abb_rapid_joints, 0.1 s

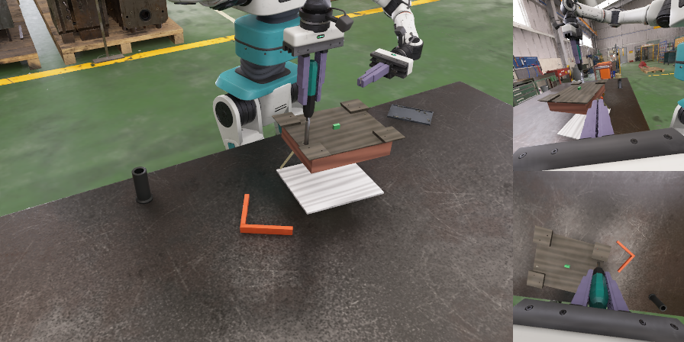R joints 119 54 -110 88 -73 94 47, 490 -336 317, 0 0 -100, -25 -97 0, 27. L joints 40 52 -65 104 -34 42 -94, 399 11 214, 0 -99 -14, -100 0 0, 2. Torso joints 393. Base. Camera 1111 -1067 802, -60 54 -59, 67 74 0
T_ROB_R: MoveAbsJ [119.1,53.6,-110.2,88.4,-73.3,94.2,46.6], vmax, fine, tool0;
T_ROB_R: g_MoveTo 26.8;
T_ROB_L: MoveAbsJ [40.3,51.8,-65.2,103.8,-34.1,41.6,-94.2], vmax, fine, tool0;
T_ROB_L: g_MoveTo 1.6;
Set_torso [392.6];
Set_base [0.0,0.0,0.0];

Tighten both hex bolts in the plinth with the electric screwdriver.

T_ROB_R: MoveAbsJ [117.9,53.6,-108.7,88.0,-74.0,94.8,33.1], vmax, fine, tool0;
T_ROB_R: g_MoveTo 0.0;
T_ROB_L: MoveAbsJ [40.3,51.8,-65.2,103.9,-34.1,41.5,-94.2], vmax, fine, tool0;
T_ROB_L: g_MoveTo 0.1;
